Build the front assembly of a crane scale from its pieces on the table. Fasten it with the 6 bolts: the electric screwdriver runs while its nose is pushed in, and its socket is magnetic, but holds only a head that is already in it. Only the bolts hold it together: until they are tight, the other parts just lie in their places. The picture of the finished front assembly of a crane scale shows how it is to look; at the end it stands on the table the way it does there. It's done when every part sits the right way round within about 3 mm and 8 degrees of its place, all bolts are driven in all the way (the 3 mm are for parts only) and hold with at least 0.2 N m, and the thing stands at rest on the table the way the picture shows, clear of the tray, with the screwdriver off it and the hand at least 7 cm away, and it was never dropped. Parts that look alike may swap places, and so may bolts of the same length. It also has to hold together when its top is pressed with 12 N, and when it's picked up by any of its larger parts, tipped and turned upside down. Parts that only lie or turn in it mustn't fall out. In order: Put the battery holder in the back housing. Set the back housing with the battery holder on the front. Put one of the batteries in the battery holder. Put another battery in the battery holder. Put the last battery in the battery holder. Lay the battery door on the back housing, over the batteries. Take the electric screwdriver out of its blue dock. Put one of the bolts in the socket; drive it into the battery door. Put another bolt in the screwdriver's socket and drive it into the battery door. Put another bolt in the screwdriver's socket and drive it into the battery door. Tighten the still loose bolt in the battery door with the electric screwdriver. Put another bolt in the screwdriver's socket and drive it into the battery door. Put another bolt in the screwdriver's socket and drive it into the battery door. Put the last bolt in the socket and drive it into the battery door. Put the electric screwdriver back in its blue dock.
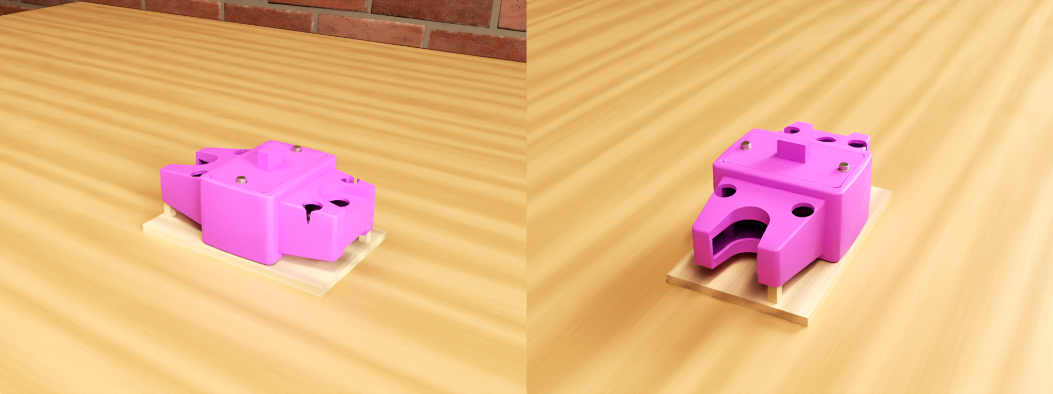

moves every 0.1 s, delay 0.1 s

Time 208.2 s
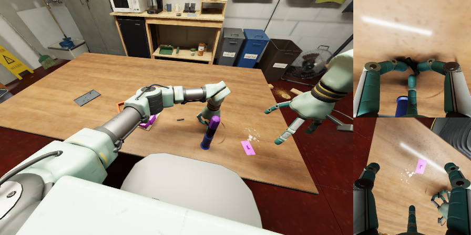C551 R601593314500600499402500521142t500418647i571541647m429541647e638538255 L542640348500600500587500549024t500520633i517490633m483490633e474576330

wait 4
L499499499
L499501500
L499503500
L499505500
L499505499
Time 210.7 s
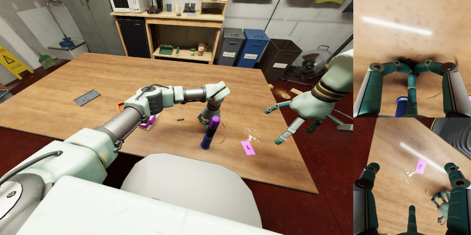C551 R601593314500600499402500521142t500418647i571541647m429541647e638538255 L542640349500600500587500549012t500515632i511493631m488493631e474576330

hold
hold
Li498502499
hold
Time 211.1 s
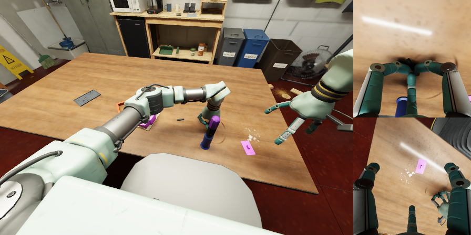C551 R601593314500600499402500521142t500418647i571541647m429541647e638538255 L542640348500600500587500549010t500515632i510493631m490493631e474576330

hold
hold
hold
L499498499
L499496499
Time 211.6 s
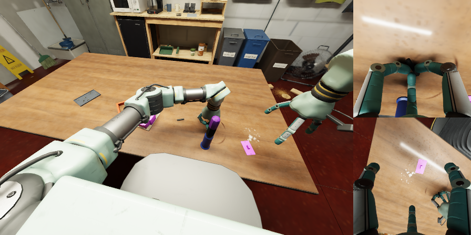C551 R601593314500600499402500521142t500418647i571541647m429541647e638538255 L542640348500600500587500549010t500515632i510493631m490493631e474576330

L499490499
L499482500
L499477501
L499477500
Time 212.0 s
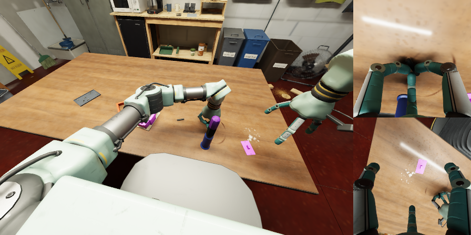C551 R601593314500600499402500521142t500418647i571541647m429541647e638538255 L542637348500600500587500549010t500515632i509493631m490493631e474574331

L498482499
hold
Lm501502500
hold
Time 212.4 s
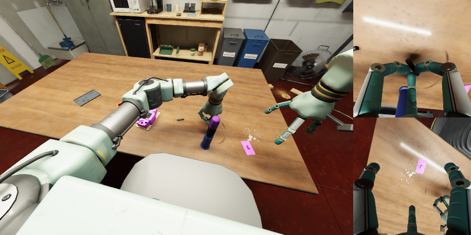C551 R601593314500600499402500520142t500418647i571541647m429541647e638538255 L542631349500600500587500549010t500515632i509493631m490493631e473570332

Li499503499
hold
hold
hold
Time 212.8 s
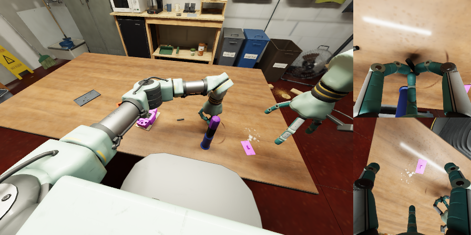C551 R601593314500600499402500521142t500418647i571541647m429541647e638538255 L542631349500600500587500549009t500515633i509493631m490493632e473570332

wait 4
L499498500
hold
hold
Lm500502499
hold
hold
